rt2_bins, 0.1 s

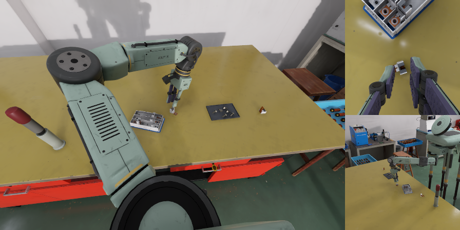R 696 -63 74, -10 25 -96, 90 44 2, 22. Base. Camera 232 -9 540, 63 -7 -77, -11 -99 0

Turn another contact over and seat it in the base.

0 128 129 128 117 122 143 208 128 128 128
